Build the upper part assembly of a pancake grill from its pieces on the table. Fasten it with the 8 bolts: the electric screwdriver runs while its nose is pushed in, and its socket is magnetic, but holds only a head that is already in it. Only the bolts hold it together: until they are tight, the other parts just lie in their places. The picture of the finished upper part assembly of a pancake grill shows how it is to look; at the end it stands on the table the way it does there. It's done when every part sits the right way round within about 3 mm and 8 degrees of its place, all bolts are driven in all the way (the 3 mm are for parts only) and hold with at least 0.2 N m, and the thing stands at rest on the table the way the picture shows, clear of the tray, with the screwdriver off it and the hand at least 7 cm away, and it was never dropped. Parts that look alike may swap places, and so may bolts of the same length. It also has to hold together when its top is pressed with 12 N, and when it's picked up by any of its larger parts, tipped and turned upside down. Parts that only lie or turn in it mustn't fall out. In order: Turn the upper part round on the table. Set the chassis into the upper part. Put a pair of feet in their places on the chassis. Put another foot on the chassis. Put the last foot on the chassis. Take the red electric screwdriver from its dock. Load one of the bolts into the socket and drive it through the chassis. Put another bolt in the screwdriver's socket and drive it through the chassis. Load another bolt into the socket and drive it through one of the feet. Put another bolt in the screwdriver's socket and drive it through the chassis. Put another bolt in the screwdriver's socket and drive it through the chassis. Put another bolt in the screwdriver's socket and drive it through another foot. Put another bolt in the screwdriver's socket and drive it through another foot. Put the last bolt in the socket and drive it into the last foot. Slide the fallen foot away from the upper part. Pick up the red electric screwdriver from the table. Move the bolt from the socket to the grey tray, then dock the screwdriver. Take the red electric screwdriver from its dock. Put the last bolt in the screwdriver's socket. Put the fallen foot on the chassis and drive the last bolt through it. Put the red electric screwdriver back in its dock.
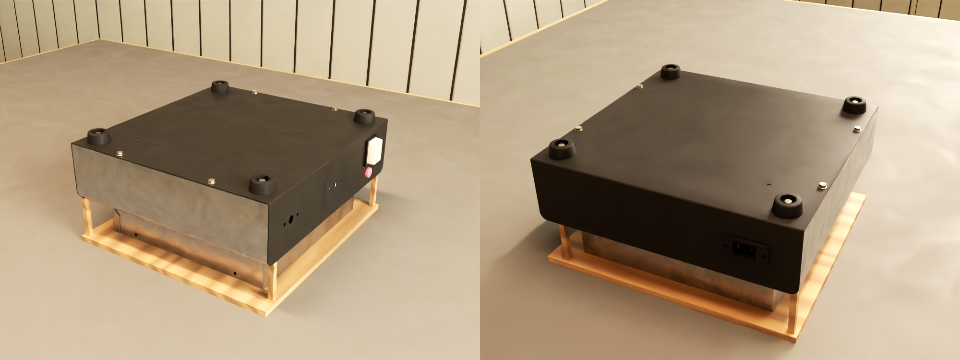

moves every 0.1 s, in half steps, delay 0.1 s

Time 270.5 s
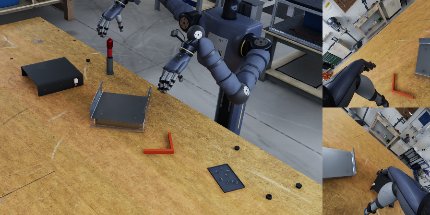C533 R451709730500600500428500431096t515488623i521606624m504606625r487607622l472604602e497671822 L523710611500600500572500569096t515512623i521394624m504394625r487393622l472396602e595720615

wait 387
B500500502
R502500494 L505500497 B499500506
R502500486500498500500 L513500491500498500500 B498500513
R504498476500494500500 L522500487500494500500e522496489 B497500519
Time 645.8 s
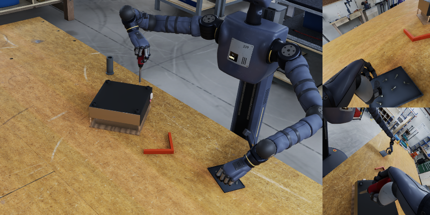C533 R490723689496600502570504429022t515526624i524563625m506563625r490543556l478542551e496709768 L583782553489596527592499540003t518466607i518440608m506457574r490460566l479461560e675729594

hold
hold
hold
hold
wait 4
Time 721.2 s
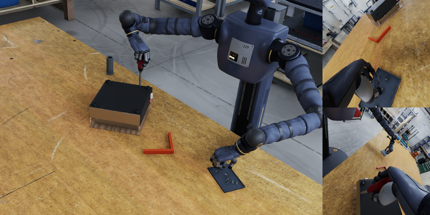C533 R490729689497600502570504429022t514526624i524562625m505563625r490543556l478542551e497713769 L580782568500600500598500479003t518466606i518440608m506457574r490460566l479461560e675729594

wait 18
Rm501492496
hold
hold
L501502504
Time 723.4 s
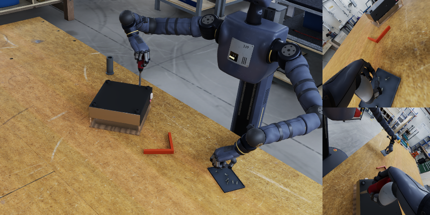C533 R490729689497600502570504429022t514526624i524562625m506563625r490543556l478542551e497713769 L580782568500600500598500479003t518466606i518440608m506457574r490460566l479461560e675729594

L504506509
L505514514500498500500
L506518516
Rt503522493 L505522518
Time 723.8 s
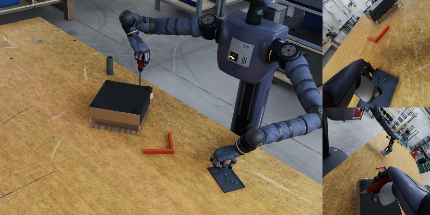C533 R490729689497600502570504429022t514526624i524562625m507563625r490543556l478542551e497713769 L581784570500600500598500480003t518466606i518440608m506457574r490460566l479461560e676729594

L505522518500498500500
L505520514
Ri498490496 L504516509
L503512505
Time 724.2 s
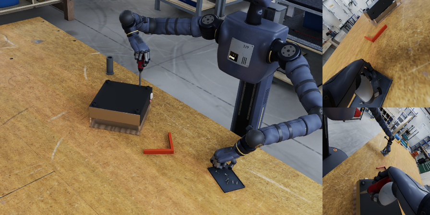C533 R490729689497600502570504429022t515526624i524562625m507563625r490543556l478542551e497713769 L582788574500600500598500481003t518466606i518440608m506457574r490460566l479461560e678731595

L502508501
Rm499492497 L500506500
L500506500
hold
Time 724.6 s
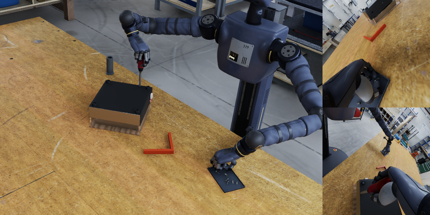C533 R490729689497600502570504429022t515526624i523562625m506563625r490543556l478542551e497713769 L582790574500600500598500481003t518466606i518441607m506457574r490460566l479461560e678731596

L502506501501500498500
hold
Li500500501
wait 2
Lt500495500i501505500
Ri499490497
Li501505500
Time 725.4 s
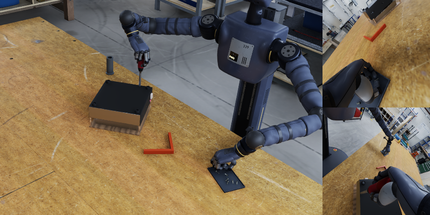C533 R490729689497600502570504429022t515526624i523562625m506563625r490543556l478542551e497713769 L582790574499600500598501481000t518464607i519442608m506457574r490460566l479461560e678731596

Li501505500
Li500504500
Lt500503500i500501500
Lt500498498i500503499m500500499r500500499l500500499
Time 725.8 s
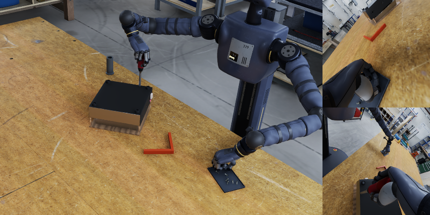C533 R490729689497600502570504429022t515526624i524562625m506563625r490543556l478542551e497713769 L582790574500600500598500481000t518462607i519448608m506457574r490460566l479461560e678731596

Lt500497497i500503498m500500497r500500497l501500498
Lt501495497i501505498l501500497
L500504500t500497499i500503499m500500497r500500497
Lm500500497r500499498l500499498
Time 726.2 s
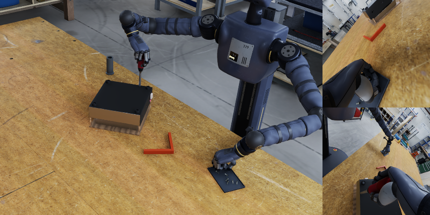C533 R490729689497600502570504429022t515526624i524562625m506563625r490543556l478542551e497713769 L582790574500600500598500481000t518461605i519449607m506457571r490460563l479461557e678732596

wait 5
L502504501
hold
L502500501
L502496501i501503498
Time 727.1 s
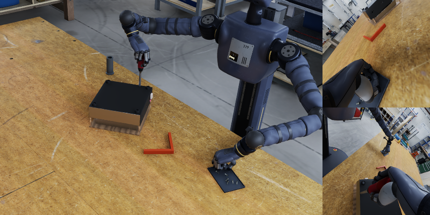C533 R490729689497600502570504429022t515526624i524562625m506563625r490543556l478542551e497713769 L582790574500600500598500481000t518461605i519449607m507457569r490459561l479460556e678731596

L500492500i501504498
L500488500
L500486500t500497499
L500488500t501496499i501505497m500500499r500499499l500500499
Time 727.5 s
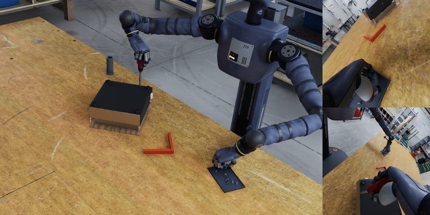C533 R490729689497600502570504429022t515526624i524562625m506563625r490543556l478542551e497713769 L583788574500600500598500481000t518462606i520449608m507457569r490459561l479460556e679731596

Lt501495498i501506496r500499498
L500498500t501494498m500499498l500499498
Li501507495m500499498r500500498
Lt501493497m500499498l500499498
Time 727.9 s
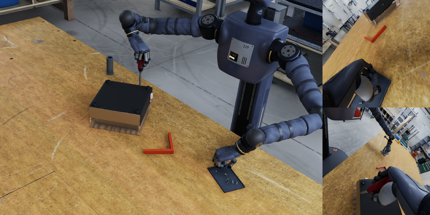C533 R490729689497600502570504429022t515526624i524562625m506563625r490543556l478542551e497713769 L583787574500600500598500481000t518461606i520449608m507456567r490458560l479459554e679730595

Lt501493496i502508494m500500498r499499498
Lt501492496i502509494m500500498
Li502509493m500500498r500499498l500500499
L499500498t501491496
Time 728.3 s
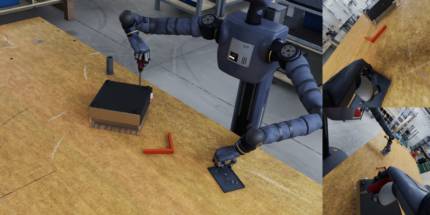C533 R490729689497600502570504429022t515526624i524562625m506563625r490543556l478542551e497713769 L583787574500600500598500481000t518461606i519449608m507456565r490458558l478459553e679730595

L498500493500504500500l500499499
L497498487500508500500m500500499
L498500479500514500500r499499499
L497500474500518500500i502510493
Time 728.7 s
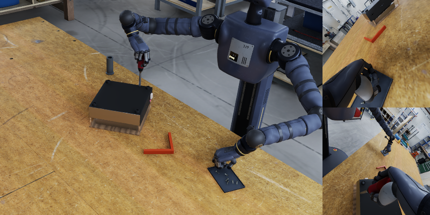C533 R490729689497600502570504429022t515526624i524562625m506563625r490543556l478542551e497713769 L582787572500600500597500477000t518461606i520449608m507455563r490457557l478458551e677731595

L496500476500520500500
L497500481500522500500t501492496
L498500483500522500500
L498500483500522500500e471494492
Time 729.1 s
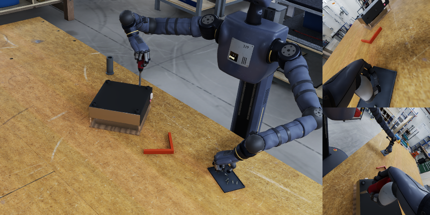C533 R490729689497600502570504429022t515526624i524562625m506563625r490543556l478542551e497713769 L582787568500600500593500462000t518461606i519449608m507455563r489457556l478458551e671731594

Re501496504 L497500487500526500500
L498500491500530500500
L500500494500532500500
R500500500 L500500494500540500500
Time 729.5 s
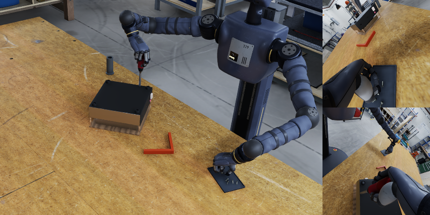C533 R490729689497600502570504429022t515526624i524562625m506563625r490543556l478542551e497713769 L581787565500600501583501444000t518461606i519449608m507455563r489457556l478458551e664730593

L499500496499558498500
L498500499499574498500
L498500501500580500500
L499500502500574500500
